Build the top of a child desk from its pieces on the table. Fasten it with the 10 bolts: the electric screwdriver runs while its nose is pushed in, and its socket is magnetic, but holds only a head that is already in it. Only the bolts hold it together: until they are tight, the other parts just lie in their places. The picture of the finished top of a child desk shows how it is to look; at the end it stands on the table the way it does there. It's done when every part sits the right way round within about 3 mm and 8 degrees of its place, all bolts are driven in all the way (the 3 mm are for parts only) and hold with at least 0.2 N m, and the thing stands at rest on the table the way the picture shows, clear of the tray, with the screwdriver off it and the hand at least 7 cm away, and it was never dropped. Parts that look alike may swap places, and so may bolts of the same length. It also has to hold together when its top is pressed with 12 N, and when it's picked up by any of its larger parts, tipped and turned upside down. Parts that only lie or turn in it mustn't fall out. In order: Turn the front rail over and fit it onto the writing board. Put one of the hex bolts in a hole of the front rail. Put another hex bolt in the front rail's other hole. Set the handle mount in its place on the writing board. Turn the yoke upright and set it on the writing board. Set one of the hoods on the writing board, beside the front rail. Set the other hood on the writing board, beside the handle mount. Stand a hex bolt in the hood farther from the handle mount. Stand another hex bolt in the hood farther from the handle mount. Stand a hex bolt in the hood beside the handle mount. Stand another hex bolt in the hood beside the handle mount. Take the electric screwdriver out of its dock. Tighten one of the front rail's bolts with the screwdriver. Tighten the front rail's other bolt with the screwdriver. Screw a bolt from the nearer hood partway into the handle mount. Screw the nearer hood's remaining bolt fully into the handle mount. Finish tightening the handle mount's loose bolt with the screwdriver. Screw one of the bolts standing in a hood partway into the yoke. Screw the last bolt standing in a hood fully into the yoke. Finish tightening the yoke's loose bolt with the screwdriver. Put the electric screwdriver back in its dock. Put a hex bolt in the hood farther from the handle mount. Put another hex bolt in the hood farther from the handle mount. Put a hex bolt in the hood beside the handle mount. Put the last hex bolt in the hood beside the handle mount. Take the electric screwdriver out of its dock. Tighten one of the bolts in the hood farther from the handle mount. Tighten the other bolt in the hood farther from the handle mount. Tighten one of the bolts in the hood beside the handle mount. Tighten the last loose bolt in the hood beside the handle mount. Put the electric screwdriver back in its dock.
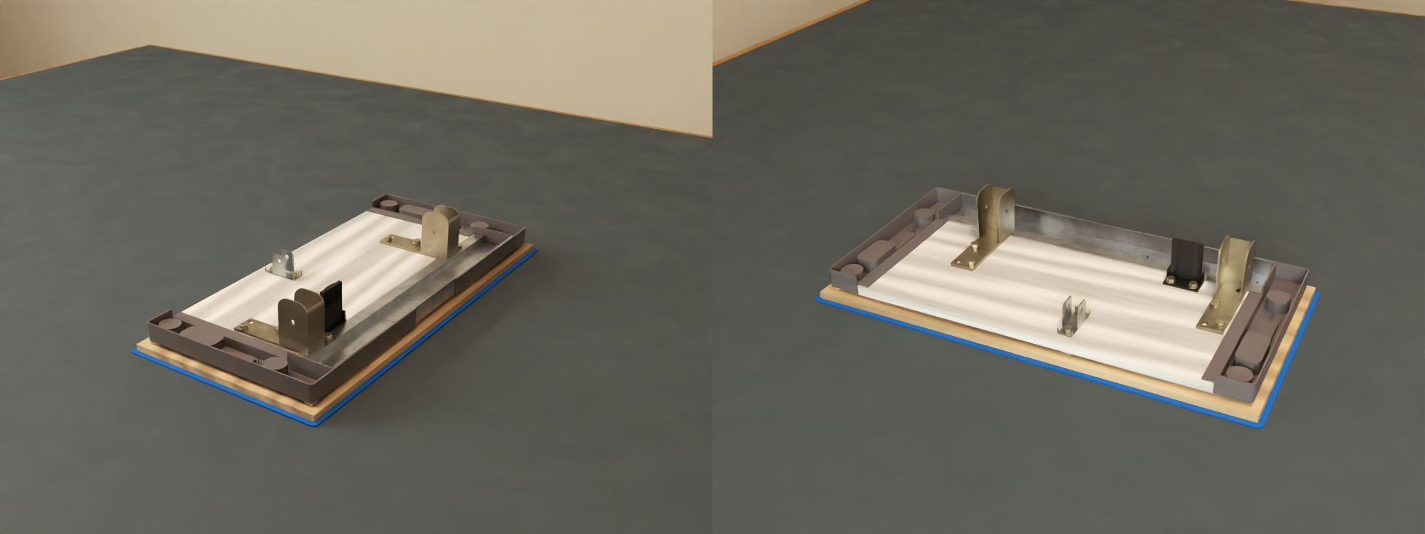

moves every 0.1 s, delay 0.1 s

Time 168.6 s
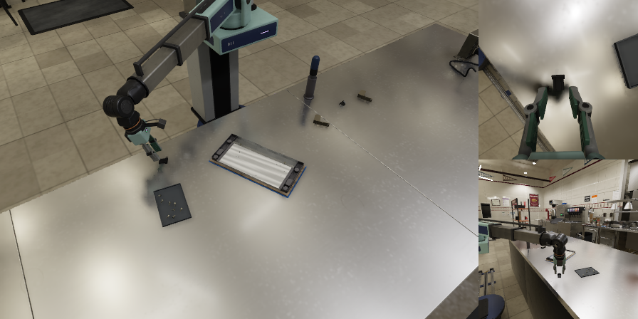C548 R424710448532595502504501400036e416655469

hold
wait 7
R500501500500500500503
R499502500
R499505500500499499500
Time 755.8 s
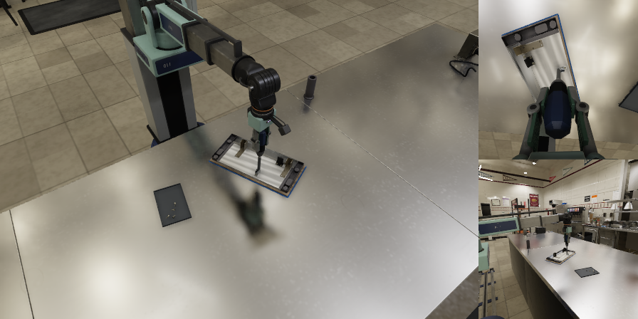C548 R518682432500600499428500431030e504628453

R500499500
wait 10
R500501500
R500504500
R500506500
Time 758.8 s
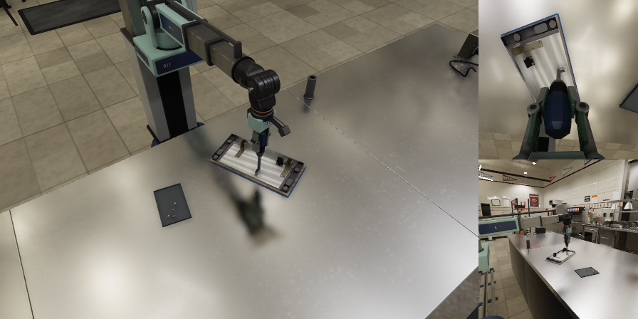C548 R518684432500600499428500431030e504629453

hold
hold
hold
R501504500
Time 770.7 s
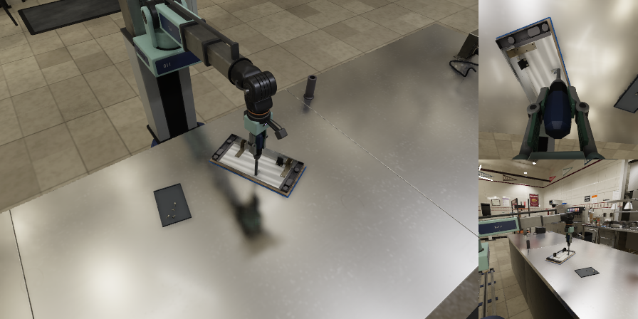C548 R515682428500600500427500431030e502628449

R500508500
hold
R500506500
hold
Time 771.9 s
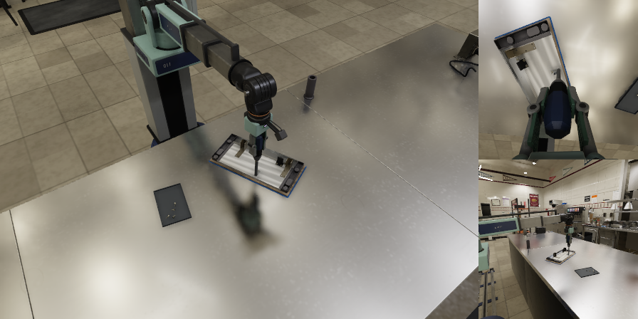C548 R515683428501600499427500431030e502629449

hold
hold
R500505500
hold
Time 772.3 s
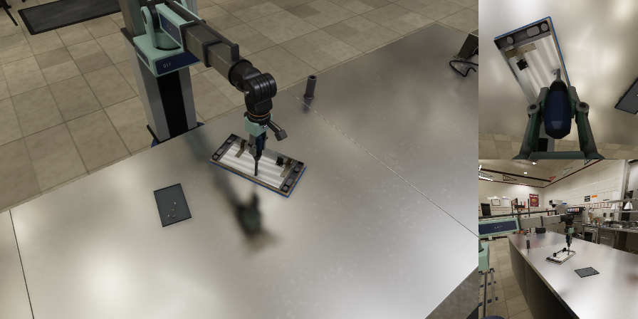C548 R515684428500600499427500431030e502629449

hold
hold
hold
hold
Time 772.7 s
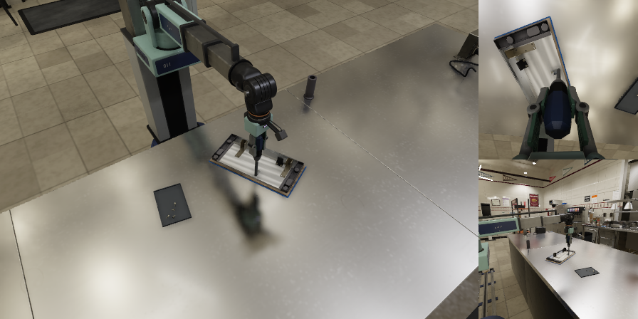C548 R515684428500600499428500431030e502629449

hold
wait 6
R500504500
R500501500
R500499500
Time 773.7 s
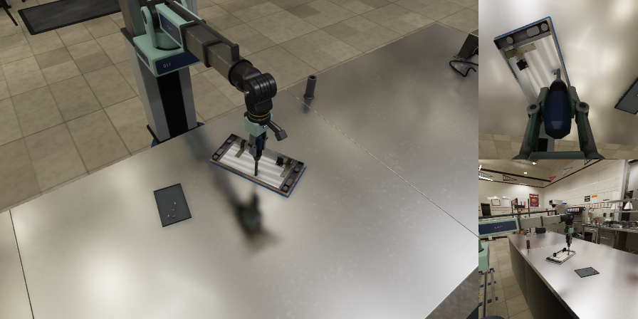C548 R515683428500600499427500431030e502629449

R500498500
R500498500
hold
hold
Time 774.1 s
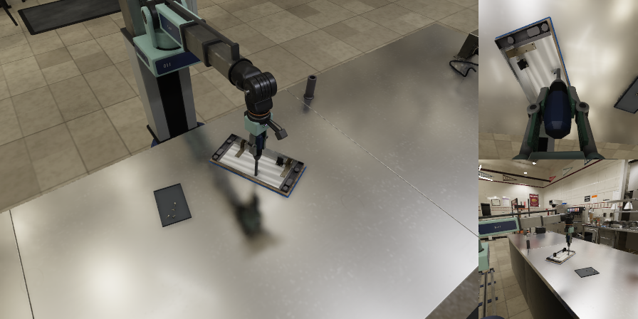C548 R515683428500600499427500431030e502628449

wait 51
R499498500
R499496500
R500492500
R501488503
R504484509
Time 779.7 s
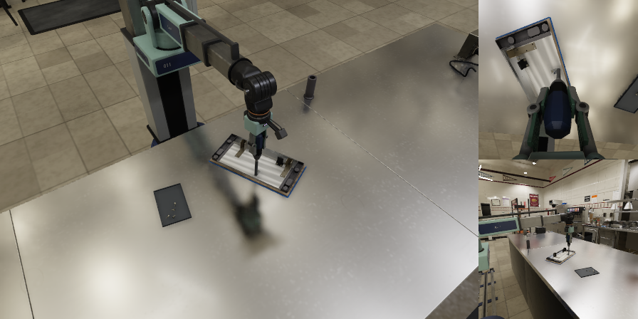C548 R515681428500600500427500431030e502627449

R509484517
R514483527
R521483538501501499500
R526484546
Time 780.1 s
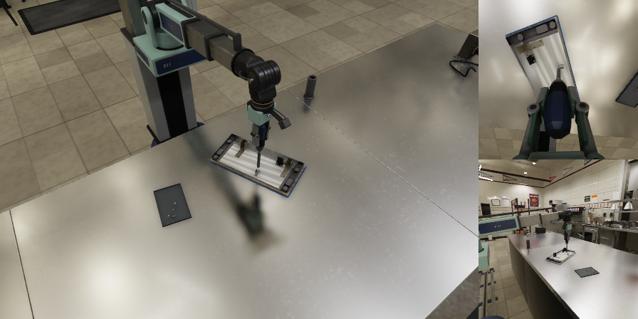C548 R519676435500600499427500432030e506622456

R529485553500502500500
R530487557
R531488558
R532487558500501499500
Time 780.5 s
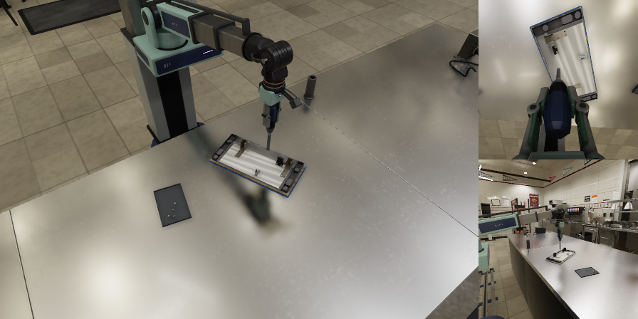C548 R529671454500600499426499433030e514619473

R532486559
R532486559
R532487558
R532487558
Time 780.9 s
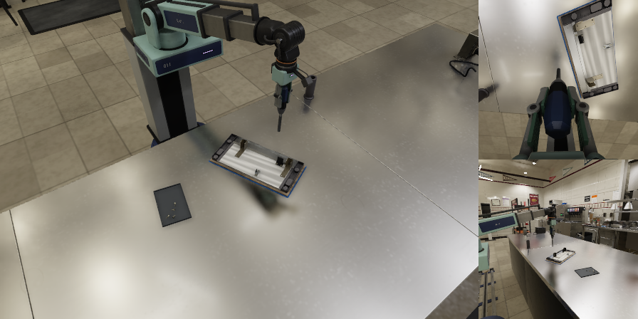C548 R542666476501600498425500433030e522615491

R531488557
R531488558
R531488558500499499500
R532488558
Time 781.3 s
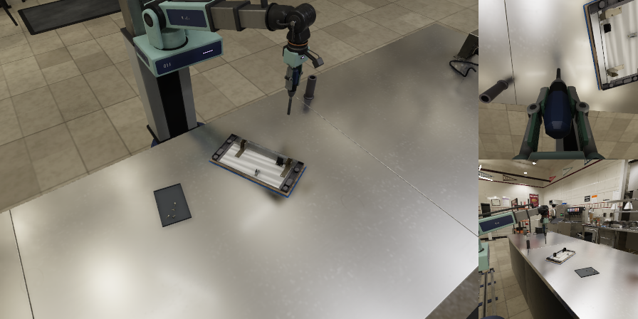C548 R551663493501600498426500433030e530612508

R532488558
R532488559501499500500
R532487559
R532487558501499500500
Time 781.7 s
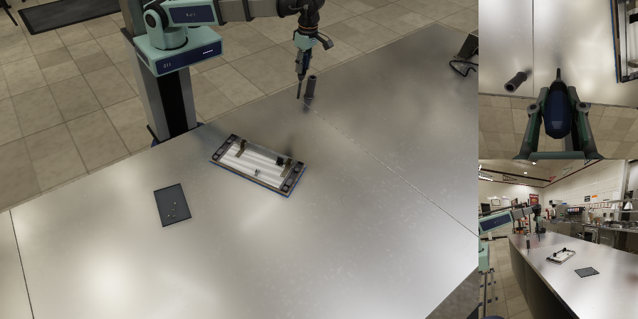C548 R562659513501600498426500432030e539609525

R532487558501499500500
R532488557
R530490555501499500500
R527493549
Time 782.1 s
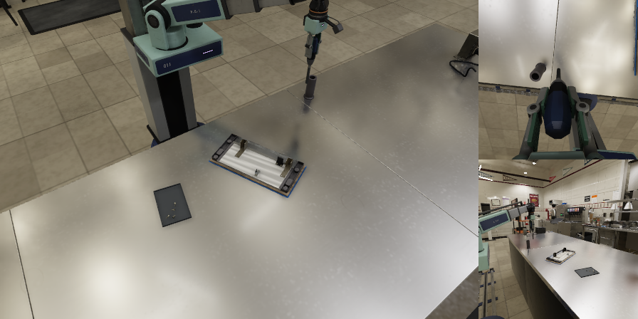C548 R573655532501600499427500432030e549605541

R522496540
R517499531
R512502521
R507503513
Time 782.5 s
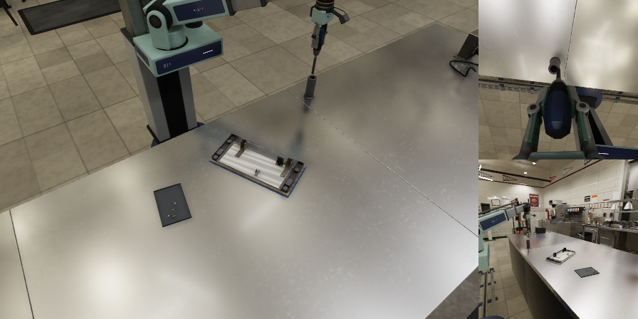C548 R579655545501600499427500431030e555605551

R503503506
hold
hold
hold
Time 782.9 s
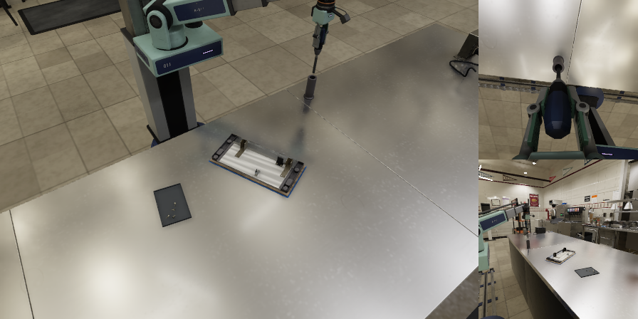C548 R580656546501600500427501431030e555605552

hold
hold
hold
R500499500500500501500
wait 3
R500500500
R500503500
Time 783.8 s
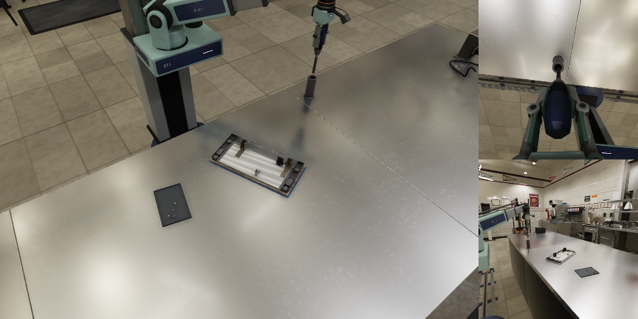C548 R580656546500600500427500431030e556605552

R500506501
R500513501
R500519502
R500526502
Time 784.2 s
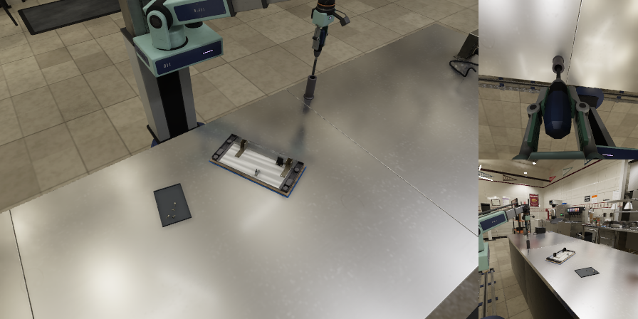C548 R580661546500600500427500431030e556609552

R500531501500499500500
R500534501
R500535500
R500535500
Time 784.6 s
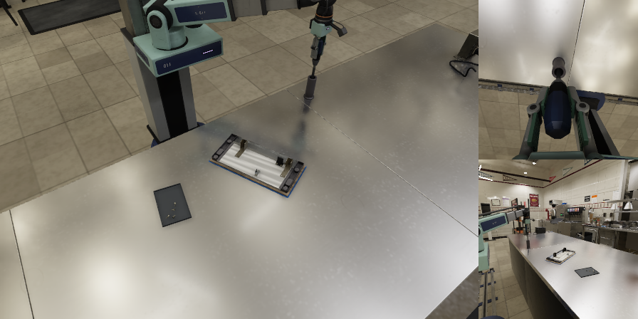C548 R580672546500600500428500431030e556619553

R499533500
R499527500
R499519500
R500510500
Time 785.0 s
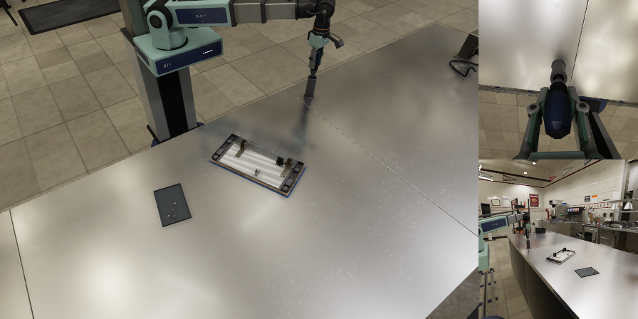C548 R580681546500600500428500431030e555627553

hold
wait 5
R500500500
R500502500
R500503500
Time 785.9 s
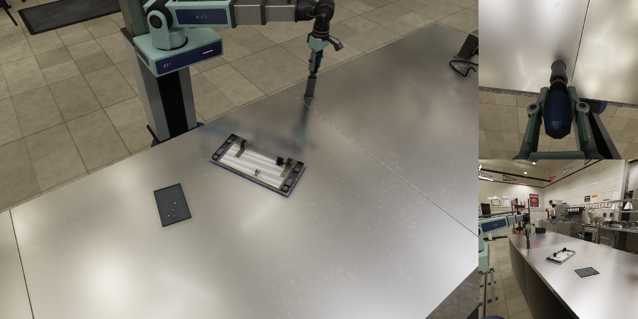C548 R580682546500600500428500431030e555628553

R500504500
R500504500
R500504500
R500505500
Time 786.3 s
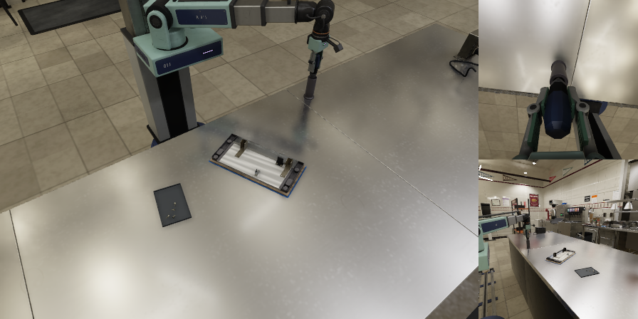C548 R580684546500600500428500431030e555630553

R500505500
R500505500
R500505501
R500498501
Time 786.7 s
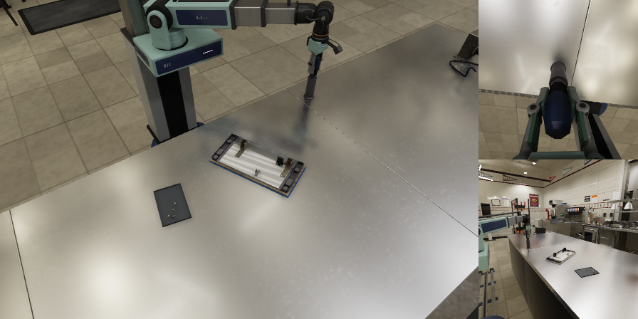C548 R580685546501600499428500431030e555631553

hold
hold
hold
hold
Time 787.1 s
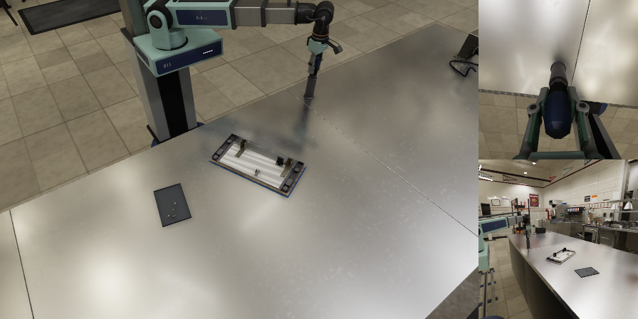C548 R580685546500600499428500431030e555631553

hold
hold
R500500501500500500522
hold
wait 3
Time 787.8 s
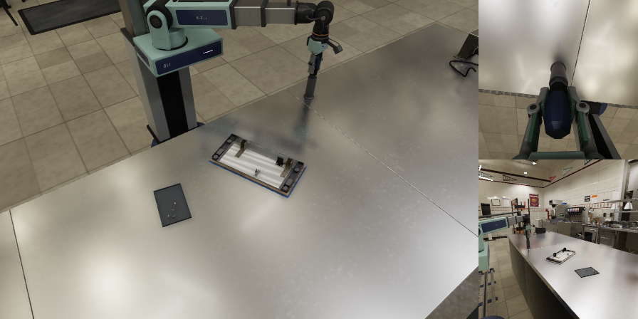C548 R580685546500600499428499431037e555631553

hold
hold
hold
R500498500
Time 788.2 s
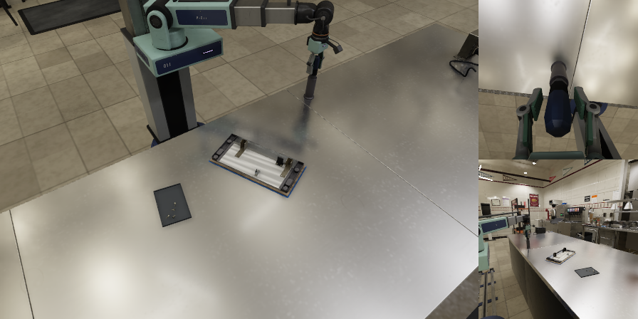C548 R580685546500600499428500431052e555631553

R500494500
R500486500
R500477500
R500468500
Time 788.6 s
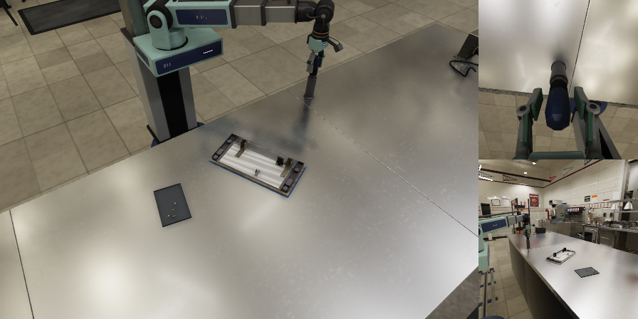C548 R580681546501600499428500431052e555627553

R500460500
R500457500
R499458500
R499465500
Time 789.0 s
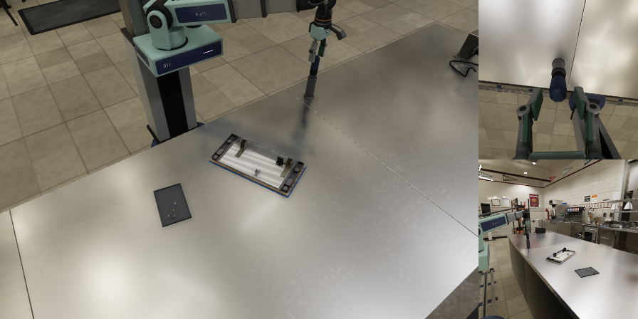C548 R580668546501600499428500431052e556616553

R500474499
R500484500
R501491500
hold
